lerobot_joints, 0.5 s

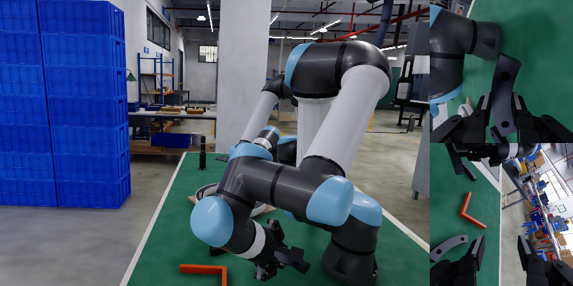R joints 53 34 105 208 83 118, 381 281 233, 47 82 -34, 58 1 81, 46. L joints -52 10 114 71 97 -82, 306 568 139, -58 -54 -60, 27 57 -77, 27. Camera 462 1150 542, 1 -97 -23, -100 -2 3
{"right_j1.pos": 53.2, "right_j2.pos": 33.8, "right_j3.pos": 104.9, "right_j4.pos": 208.5, "right_j5.pos": 83.3, "right_j6.pos": 117.7, "right_grip.pos": 54, "left_j1.pos": -52.0, "left_j2.pos": 9.6, "left_j3.pos": 114.1, "left_j4.pos": 71.0, "left_j5.pos": 97.2, "left_j6.pos": -81.8, "left_grip.pos": 32}

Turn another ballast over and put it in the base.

{"right_j1.pos": 53.2, "right_j2.pos": 33.8, "right_j3.pos": 105.0, "right_j4.pos": 208.5, "right_j5.pos": 83.2, "right_j6.pos": 117.6, "right_grip.pos": 54, "left_j1.pos": -40.7, "left_j2.pos": 24.2, "left_j3.pos": 104.4, "left_j4.pos": 47.9, "left_j5.pos": 81.6, "left_j6.pos": -69.1, "left_grip.pos": 0}
